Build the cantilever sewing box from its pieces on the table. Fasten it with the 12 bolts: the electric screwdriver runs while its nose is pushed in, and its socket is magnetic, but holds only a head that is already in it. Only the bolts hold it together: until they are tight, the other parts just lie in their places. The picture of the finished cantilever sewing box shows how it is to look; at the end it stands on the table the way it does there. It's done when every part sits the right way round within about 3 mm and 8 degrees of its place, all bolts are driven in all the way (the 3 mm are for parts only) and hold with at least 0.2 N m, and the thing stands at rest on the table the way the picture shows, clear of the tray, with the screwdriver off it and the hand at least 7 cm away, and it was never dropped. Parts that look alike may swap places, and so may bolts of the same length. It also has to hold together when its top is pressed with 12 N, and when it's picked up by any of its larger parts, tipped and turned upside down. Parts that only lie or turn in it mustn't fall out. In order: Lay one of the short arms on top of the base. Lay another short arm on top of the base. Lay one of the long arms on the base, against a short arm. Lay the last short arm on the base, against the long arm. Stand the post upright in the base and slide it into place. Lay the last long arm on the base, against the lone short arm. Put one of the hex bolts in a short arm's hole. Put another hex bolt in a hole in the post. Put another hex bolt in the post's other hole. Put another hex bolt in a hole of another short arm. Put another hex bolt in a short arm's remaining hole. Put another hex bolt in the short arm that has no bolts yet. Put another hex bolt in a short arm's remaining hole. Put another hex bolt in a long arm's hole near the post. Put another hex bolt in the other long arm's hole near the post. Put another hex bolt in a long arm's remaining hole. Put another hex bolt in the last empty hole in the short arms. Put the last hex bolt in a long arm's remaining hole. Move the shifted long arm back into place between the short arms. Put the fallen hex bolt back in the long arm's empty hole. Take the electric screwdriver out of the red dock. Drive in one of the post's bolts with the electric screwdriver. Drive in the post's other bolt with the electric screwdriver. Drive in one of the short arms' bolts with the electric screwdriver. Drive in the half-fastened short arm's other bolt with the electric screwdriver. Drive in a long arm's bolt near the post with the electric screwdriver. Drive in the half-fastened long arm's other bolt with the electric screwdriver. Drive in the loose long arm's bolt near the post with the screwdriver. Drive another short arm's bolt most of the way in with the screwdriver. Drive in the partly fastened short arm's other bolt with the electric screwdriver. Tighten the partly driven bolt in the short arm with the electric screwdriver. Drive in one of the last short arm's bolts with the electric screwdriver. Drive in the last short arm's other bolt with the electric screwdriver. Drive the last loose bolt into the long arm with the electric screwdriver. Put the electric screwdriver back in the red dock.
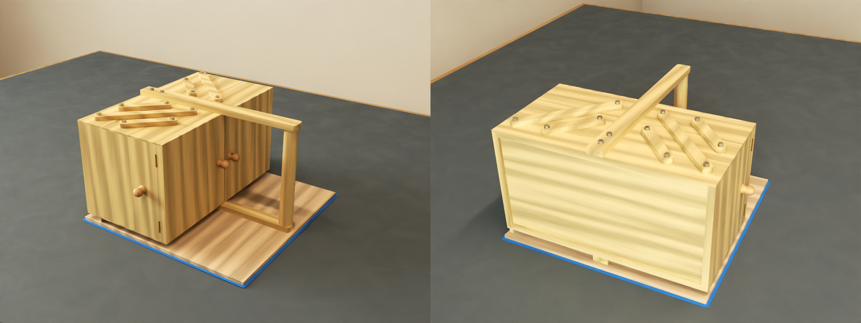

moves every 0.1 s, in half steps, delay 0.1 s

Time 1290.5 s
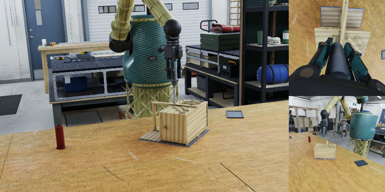C513 R536574685500600500571500571032e486449772

R494500497
R497500496
hold
R502500498
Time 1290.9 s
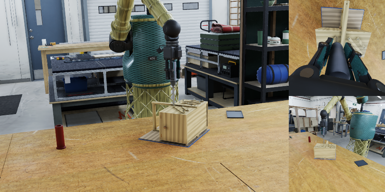C513 R535574684500600500571500571032e486450772

R504500499
R506500499
R508500499
R508500501
